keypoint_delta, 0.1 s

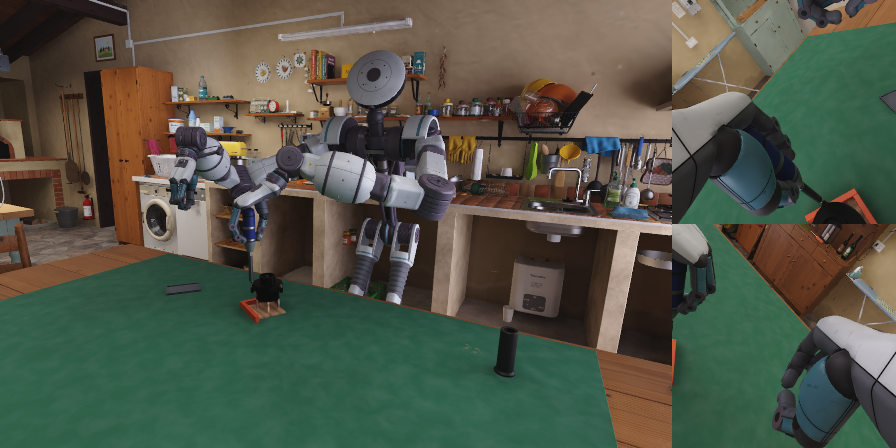R -474 226 1221, -1 100 0, -6 0 -100, 0, tips 24 46 134, 27 71 136, 8 54 93. L -251 282 1126, -3 100 -1, 86 3 52, 26, tips 21 -34 153, 34 -79 154, 9 -82 154. Base. Camera 531, 1 21 98, 100 -2 0

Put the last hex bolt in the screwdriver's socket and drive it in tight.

R500500500t500500500i500500500m500500500 L501503502488500492513500507t502472491i498510497m499516493 B500500500
